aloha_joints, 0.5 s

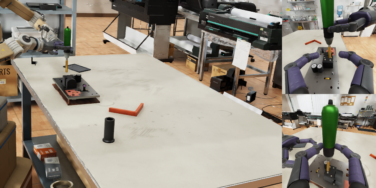R joints 30 35 -45 119 -13 -27 139, 483 -53 997, 70 70 -16, 71 -71 -1, 27, tips 0 -22 146, 0 21 145. L joints 48 38 -76 107 -2 -7 145, 457 4 945, 48 -86 -18, -87 -49 0, 47, tips 0 32 130, 0 -32 130. Torso joints 477. Base. Camera 833 -2004 1457, 2 94 -33, 100 1 8
[0.845, 0.671, -1.330, 1.859, -0.028, -0.128, 2.532, 0.38, 0.000, 0.032, 0.130, 0.000, -0.032, 0.130, 0.518, 0.609, -0.788, 2.070, -0.236, -0.468, 2.433, 0.21, 0.000, -0.022, 0.146, 0.000, 0.021, 0.145, 0.477, 0.000, 0.000, 0.000]

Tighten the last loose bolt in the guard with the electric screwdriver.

[0.875, 0.658, -1.345, 1.769, -0.029, -0.054, 2.550, 0.38, 0.000, 0.032, 0.130, 0.000, -0.032, 0.130, 0.556, 0.552, -0.796, 1.970, -0.240, -0.428, 2.411, 0.10, 0.000, 0.006, 0.134, 0.000, -0.018, 0.123, 0.478, 0.000, 0.000, 0.000]
